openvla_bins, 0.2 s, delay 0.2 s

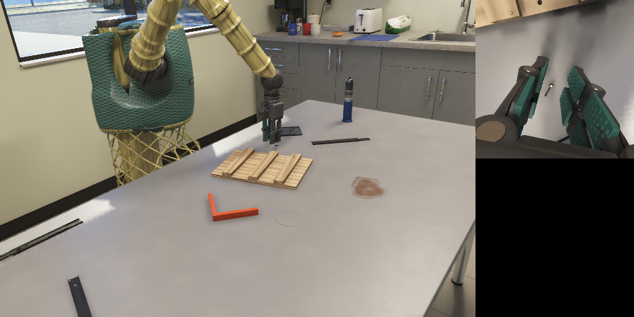R 136 -85 1513, 3 91 40, -61 -30 74, 27. Base. Camera 1374, -6 -91 -42

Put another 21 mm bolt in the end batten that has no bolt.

128 131 129 128 128 128 62 128 128 128
